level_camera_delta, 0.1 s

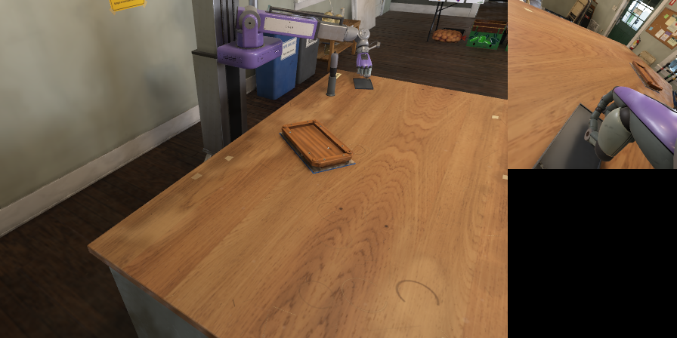R 596 658 1763, 11 99 -1, -9 0 -100, 0, tips 18 43 103, 20 54 102, 7 32 70, -8 29 64, -17 31 57. Base. Camera 698, -1 58 82, 100 2 0

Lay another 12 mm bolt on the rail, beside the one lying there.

R478478456500503500500t501503498i501496498m500500500r500500499l501500501 B500500500
